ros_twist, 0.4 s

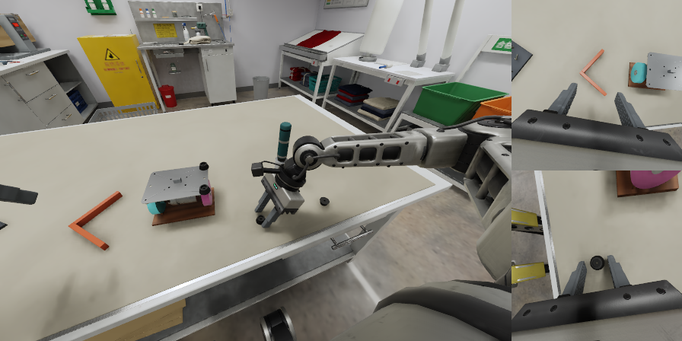R 357 -141 20, 0 47 -88, 100 1 0, 39. L 429 298 200, 46 -12 -88, -26 -97 0, 69. Base. Head -21 42. Camera 118 -30 418, 70 -26 -67, -35 -94 0

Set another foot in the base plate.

right_twist: {linear: {x: 0.000, y: 0.002, z: -0.008}, angular: {x: 0.00, y: 0.00, z: 0.00}}
right_gripper: {position: 0.042}
left_twist: {linear: {x: 0.000, y: 0.000, z: 0.000}, angular: {x: 0.00, y: 0.00, z: 0.00}}
left_gripper: {position: 0.069}
cmd_vel: {linear: {x: 0.000, y: 0.000}, angular: {z: 0.000}}
head: {pan: 0.00, tilt: 0.00}
